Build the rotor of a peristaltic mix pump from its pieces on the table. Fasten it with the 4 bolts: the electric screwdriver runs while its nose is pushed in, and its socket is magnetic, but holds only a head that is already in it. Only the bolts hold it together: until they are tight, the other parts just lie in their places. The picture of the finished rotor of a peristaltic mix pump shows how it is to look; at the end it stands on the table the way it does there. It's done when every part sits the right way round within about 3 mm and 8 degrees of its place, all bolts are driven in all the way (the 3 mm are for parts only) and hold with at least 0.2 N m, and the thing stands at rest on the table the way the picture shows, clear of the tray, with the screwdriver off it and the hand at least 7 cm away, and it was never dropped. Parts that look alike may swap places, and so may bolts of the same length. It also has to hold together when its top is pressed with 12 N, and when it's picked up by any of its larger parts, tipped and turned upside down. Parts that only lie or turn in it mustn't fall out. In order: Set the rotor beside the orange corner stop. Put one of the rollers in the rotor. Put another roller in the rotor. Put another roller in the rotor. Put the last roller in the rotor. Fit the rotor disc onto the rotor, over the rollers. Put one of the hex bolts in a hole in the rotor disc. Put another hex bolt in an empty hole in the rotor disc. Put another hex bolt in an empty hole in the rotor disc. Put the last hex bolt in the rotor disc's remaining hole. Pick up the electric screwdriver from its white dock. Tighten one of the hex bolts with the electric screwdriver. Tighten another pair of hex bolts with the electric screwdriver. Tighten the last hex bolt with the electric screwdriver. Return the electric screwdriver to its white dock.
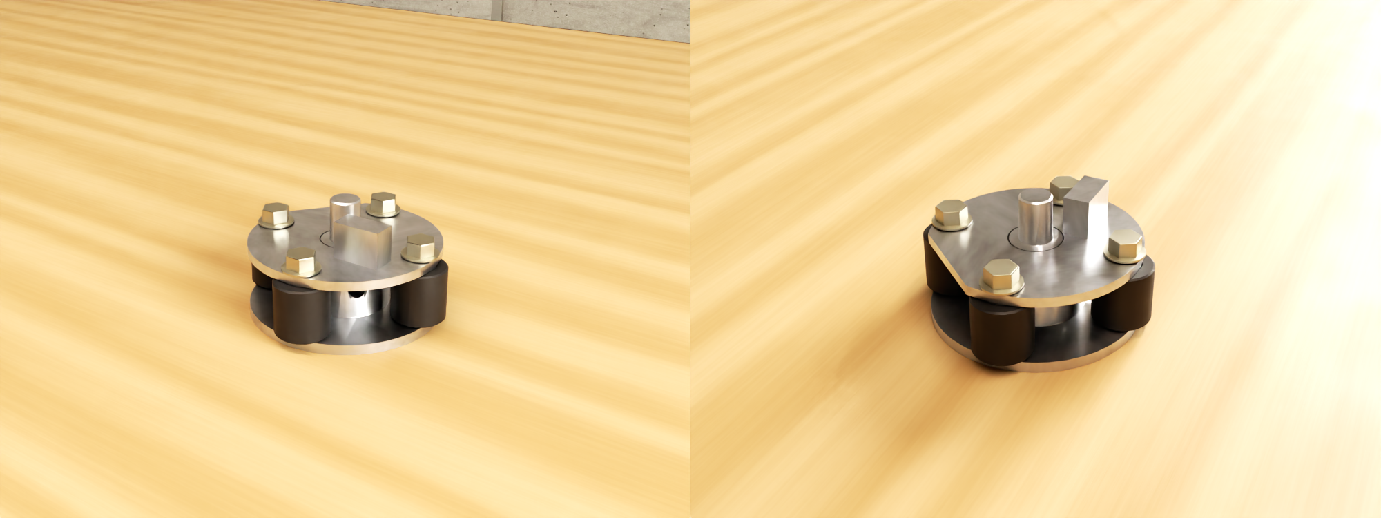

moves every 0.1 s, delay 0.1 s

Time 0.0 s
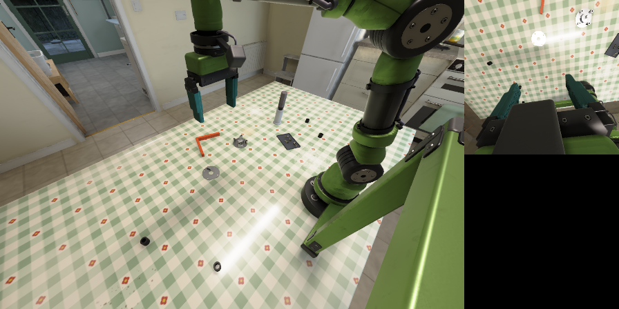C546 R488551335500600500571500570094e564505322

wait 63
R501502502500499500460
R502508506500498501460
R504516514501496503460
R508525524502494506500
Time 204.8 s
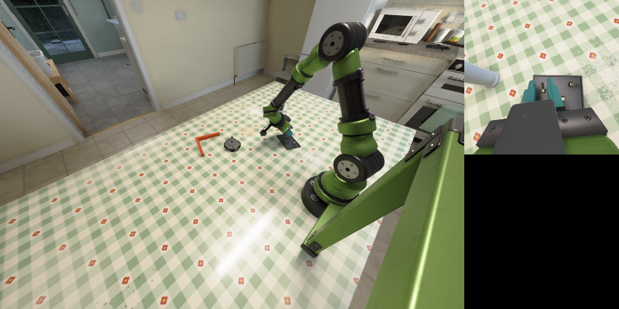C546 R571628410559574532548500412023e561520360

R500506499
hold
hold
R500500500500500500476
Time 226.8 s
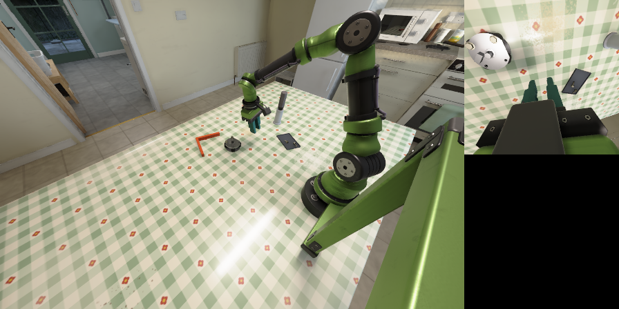C546 R529611395519598509569480570023e574511351

R537497505510509511500
R537498505510510512500
R539499504509510512500
R540501503508509512500
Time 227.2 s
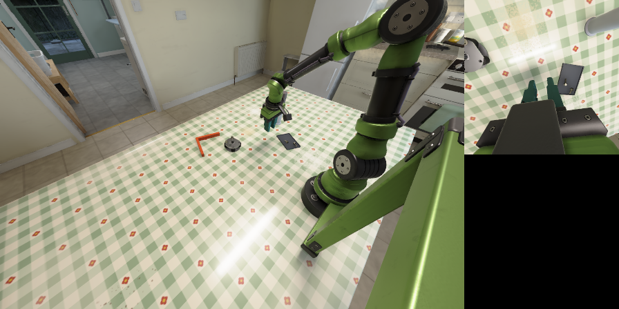C546 R546610397503597522581485556023e582504335

R539503504508508513500
R537503504507508512500
R530503502506507510500
R522503501504506508500
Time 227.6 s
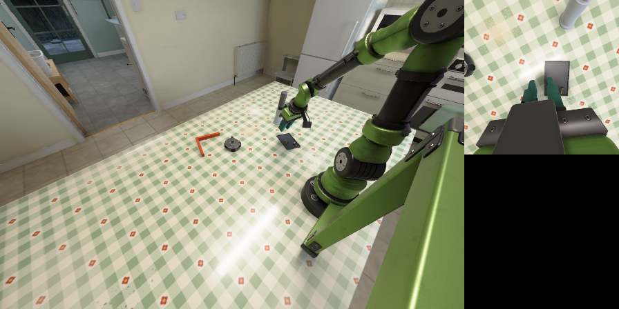C546 R562611399489594533590495544023e585503326

R514506501503504505500
R508510501502502503500
R504512499
R502510499
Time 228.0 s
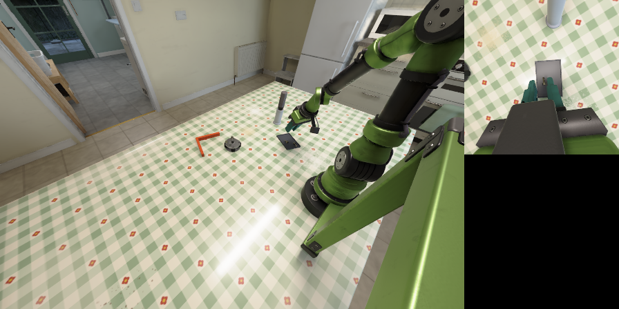C546 R568614400484591537592500539023e586503328

R500506499
hold
hold
R500500500
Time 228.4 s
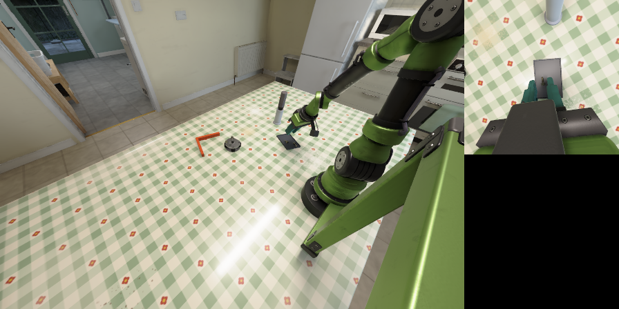C546 R568616399484591537592500540023e587503330

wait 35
R500502500
R500508500
R500516500
R499524501
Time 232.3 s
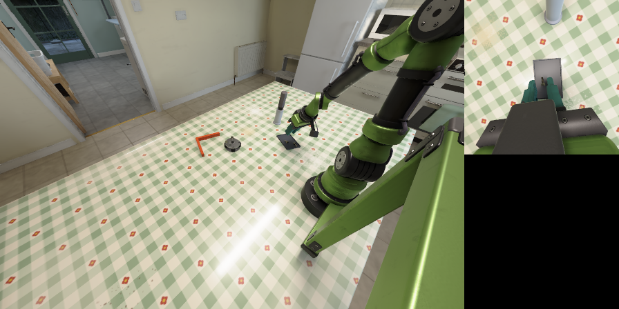C546 R568619400484591537592500540023e588504334

R499529501
R501524501
R502516500
R501509500
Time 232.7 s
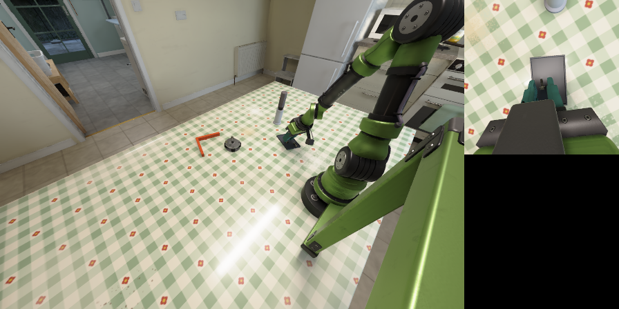C546 R568629400484591537592500540023e592508347

R500506500
hold
hold
R500500500500500500476
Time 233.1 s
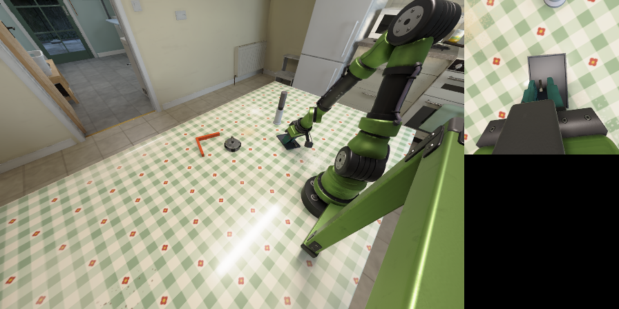C546 R568631400484591537592500540023e592509348

hold
hold
hold
hold
hold
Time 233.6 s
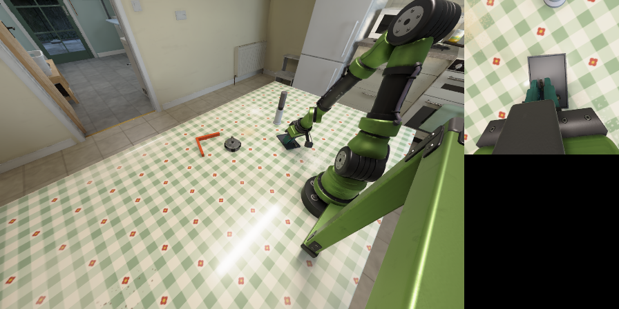C546 R568632400484591537592500540013e592509349

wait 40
R500495500
R499489500
R500484500
R500481500
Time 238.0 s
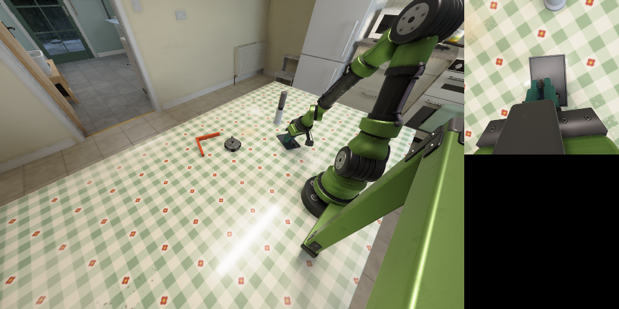C546 R568627400484591537592500540013e591507343

R500484500500501500500
R501491500500502500500
R502498502500505500500
R503502504500509500500
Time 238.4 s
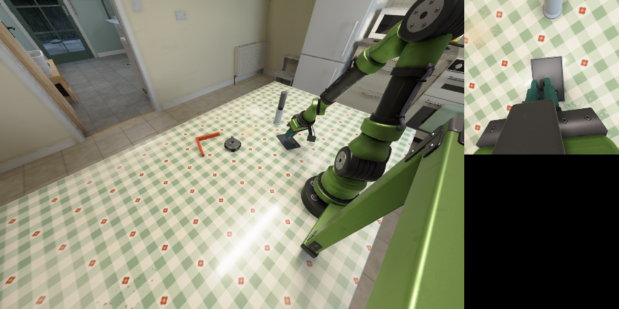C546 R568623400485591538593500536013e588505338

R503504505499512500500
R504505506499514500500
R504505505500513499500
R504504504501510499500
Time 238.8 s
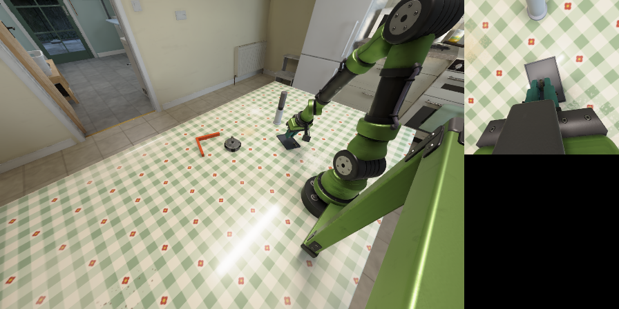C546 R570625402493592539598500517013e580506340

R503502503501508500500
R502502502501506500500
R501505501500503500500
R500510501
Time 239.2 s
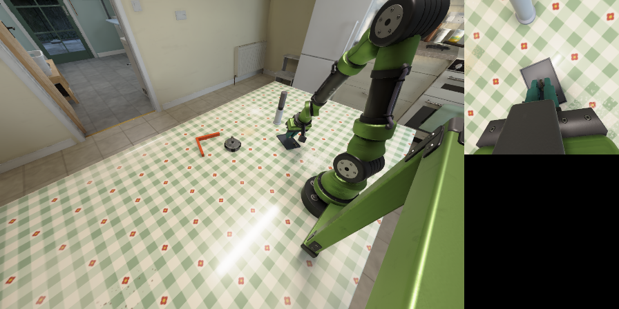C546 R571626403497591540600500509013e577506341

R500512501
R499510500
R499507500
R500505500
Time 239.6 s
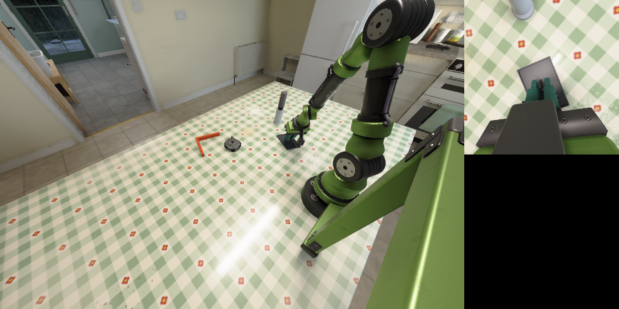C546 R571631404497591540600500509013e577508347

R500503500
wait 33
R500500500500500500514
R500500500500500500510
hold
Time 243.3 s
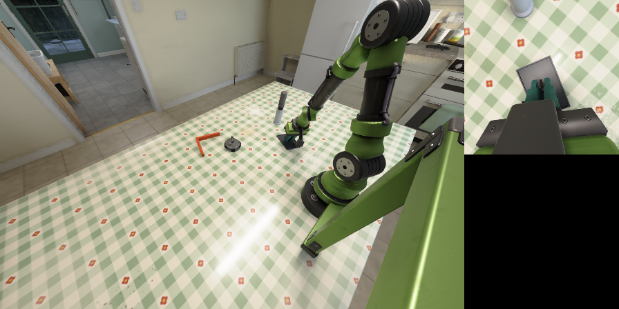C546 R571631404497591540600500509013e577509347

hold
hold
hold
R500499500
R500493500
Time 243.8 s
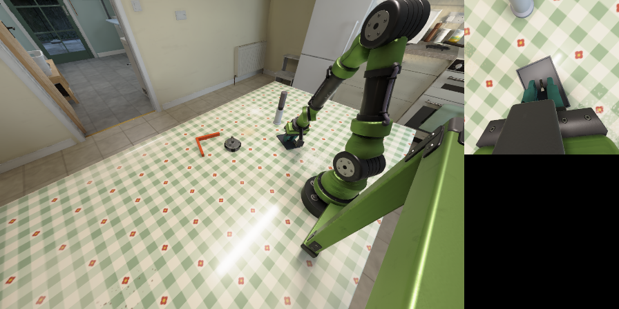C546 R571631404497591540600500509023e577508347

R500485500
R500474500500499500500
R500466500500497500500
R499467499500496500500
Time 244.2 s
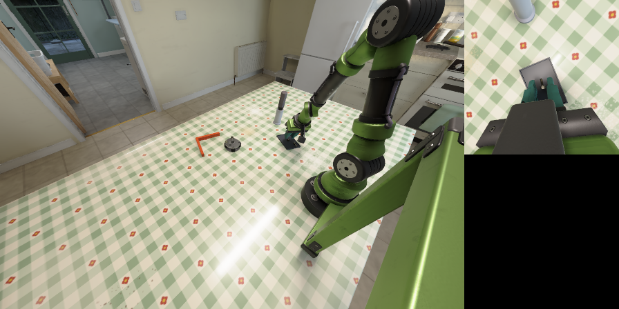C546 R571623404496591540600500510023e577505335

R499473499500496500500
R500481500500497500500
R500489500500498500500
R500497500
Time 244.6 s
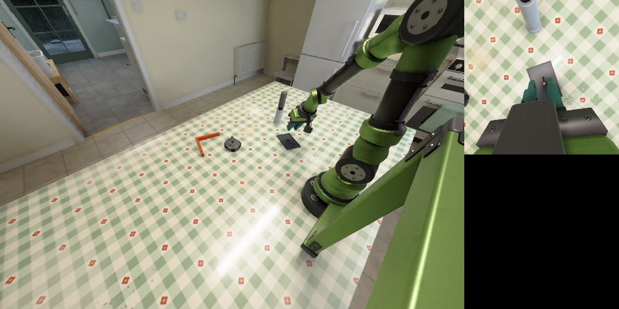C546 R570612403494591540599500515023e582503327

R500503501
R500508501
R500510500
R501508500
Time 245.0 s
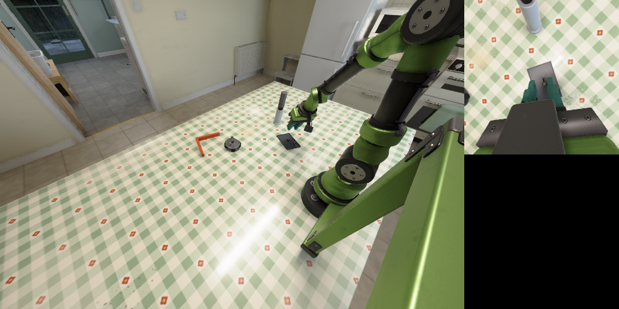C546 R570614403494591540599500516023e580503330

R500504500
R500501500500499500500
hold
hold
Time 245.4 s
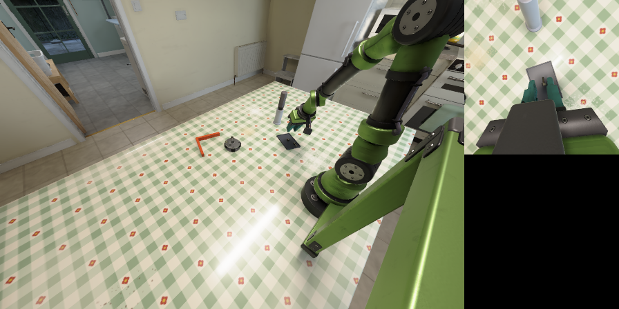C546 R570616403493591540599500517023e580503331

hold
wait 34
R500503500
R500510500500501500500
R500518500500502500500
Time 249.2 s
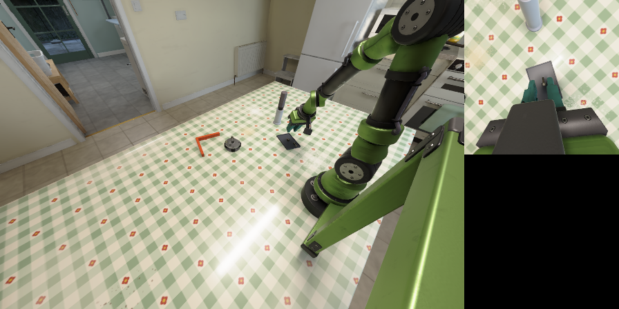C546 R570618404493591540599500516023e579504332

R500525500
R500528500500501500500
R500523500
R500516500
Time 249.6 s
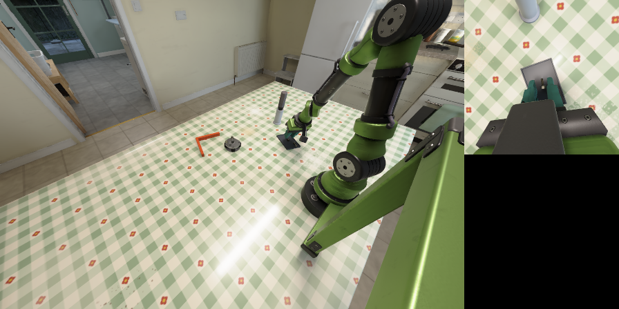C546 R570628404494591540599500514023e580507344

R500509499
R500505499
hold
R500501500
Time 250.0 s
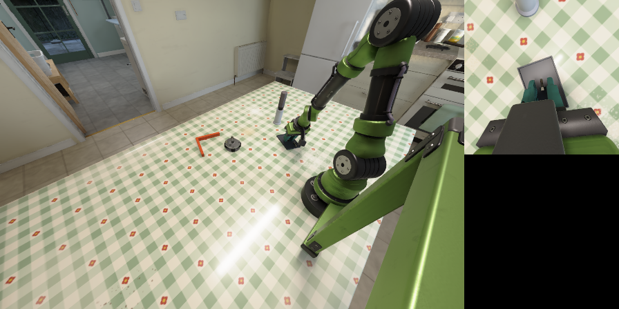C546 R571631403494591540599500514023e582508348

hold
R500500500500500500477
hold
hold
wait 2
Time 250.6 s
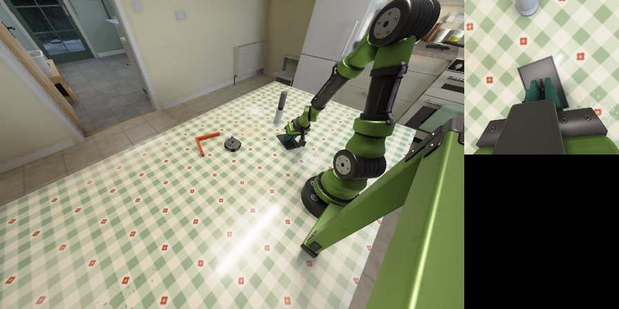C546 R570631403494591540599500514014e582508348

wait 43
R500499500
R500494500
R500487499
R499481499500501500500
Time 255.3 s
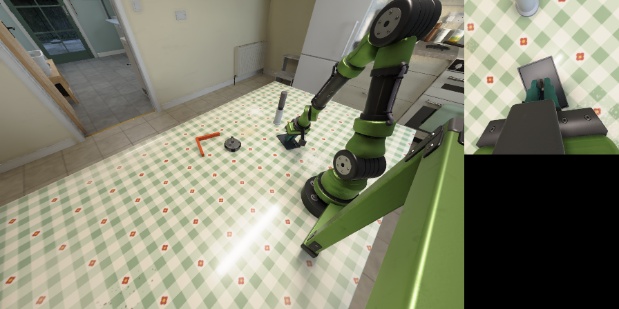C546 R571629403494591540599500514013e581507344

R497478499499502501500
R493484499498504503500
R488491498497507505500
R483494497496511507500
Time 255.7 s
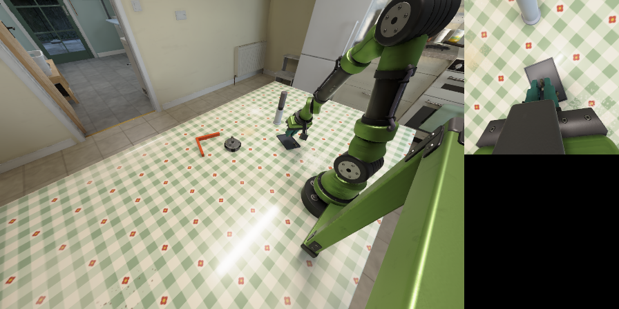C546 R568622402493592539599503510013e575505336

R479494497495513509500
R477495497494514509500
R476494497494515509500
R477494496494515509500
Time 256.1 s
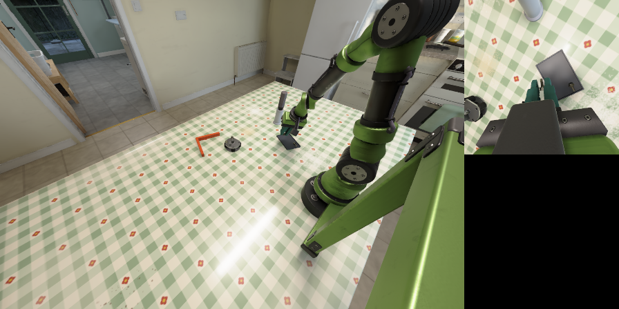C546 R559619401489594533598516489013e572505333

R477494495494515509500
R477494494493515509500
R477495494493514508500
R478496495493514508500
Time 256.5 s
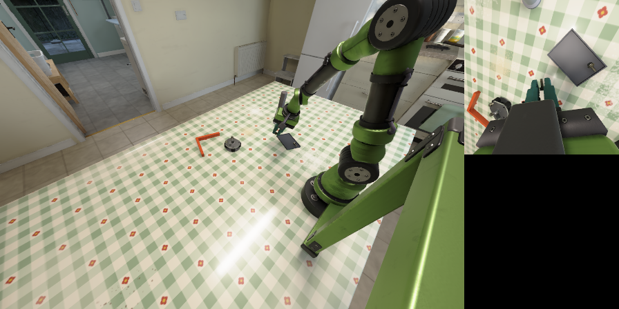C546 R549617398483595526590526465013e570505331

R477497496493515508500
R476498496492515508500
R476498497492515507500
R476498497492515507500
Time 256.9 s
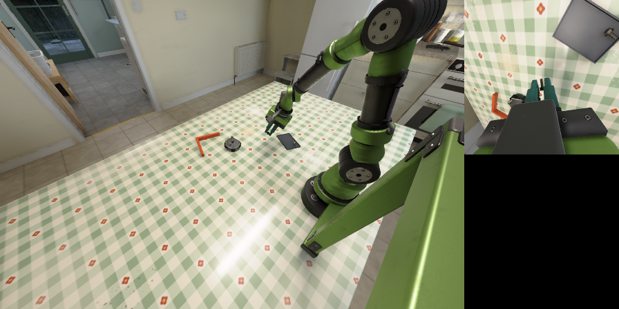C546 R539616396478596520577530443013e566506332

R477498496492515507500
R477498496492514506500
R477498497492514506500
R477498497491515506500
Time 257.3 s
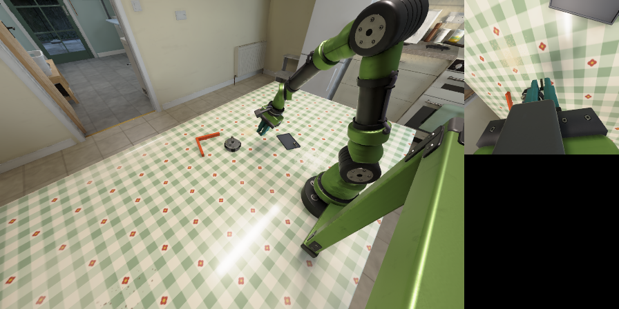C546 R529615395473595513559527424013e561508332

R477499496491515506500
R478500495491515505500
R478500495491515505500
R477501496491514505500
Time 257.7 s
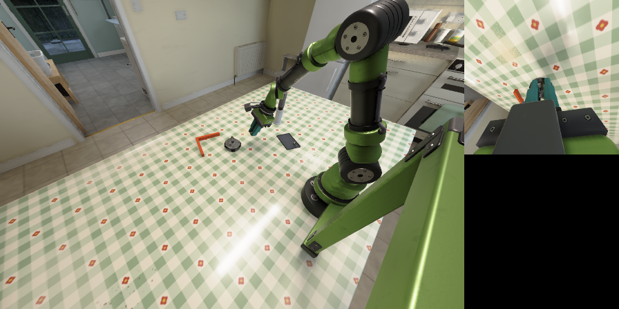C546 R519615393468594507538519409013e556510333

R477502495490514505500
R479502496490514504500
R482502497491513504500
R485501497493510503500
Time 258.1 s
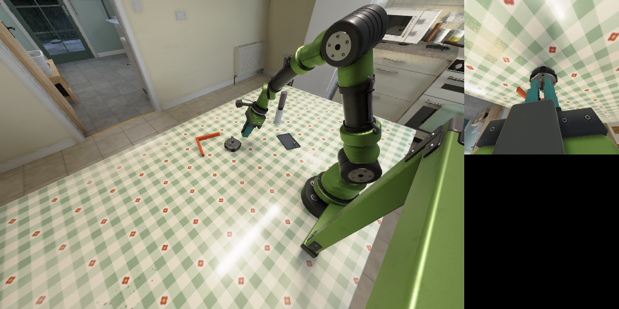C546 R509615391463593500516507402013e551513334

R489501498495507502500
R493508499497504501500
R496515501498502501500
R499515501
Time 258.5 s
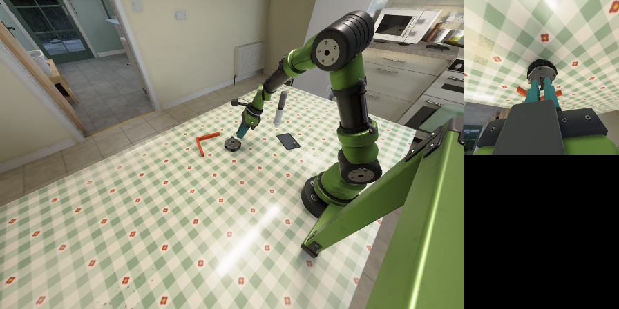C546 R505618390461592497507500400013e547515336

R500510500
R501505500
hold
hold
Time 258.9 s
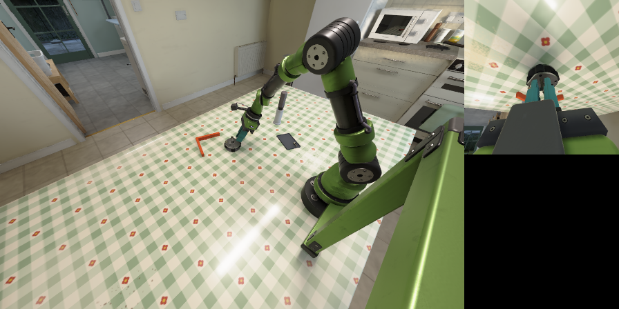C546 R505622390460592497507500400013e546516337

hold
hold
hold
R500500500500501500500
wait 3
